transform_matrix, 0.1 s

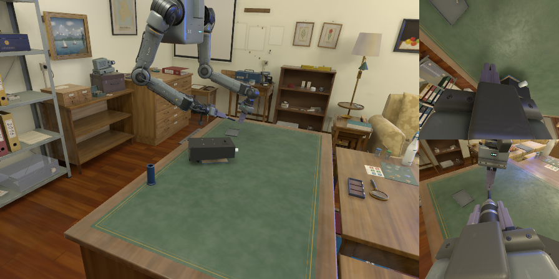R 252 76 239, 52 77 -38, 85 -50 16, 37. L 349 216 171, -26 -15 -95, 79 -60 -12, 2. Base. Camera 783 -1431 750, -34 85 -40, 92 39 5
right matrix: 0.062 0.852 0.520 0.252 0.405 -0.497 0.767 0.076 0.912 0.163 -0.376 0.239; gripper: 0.037
left matrix: 0.555 0.789 -0.262 0.349 0.785 -0.601 -0.147 0.216 -0.273 -0.124 -0.954 0.171; gripper: 0.002
base: 0.000 0.000 0.000

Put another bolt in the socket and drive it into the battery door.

right matrix: 0.062 0.852 0.520 0.252 0.404 -0.498 0.768 0.076 0.913 0.163 -0.375 0.239; gripper: 0.027
left matrix: 0.553 0.788 -0.270 0.346 0.782 -0.603 -0.159 0.211 -0.288 -0.123 -0.950 0.174; gripper: 0.000
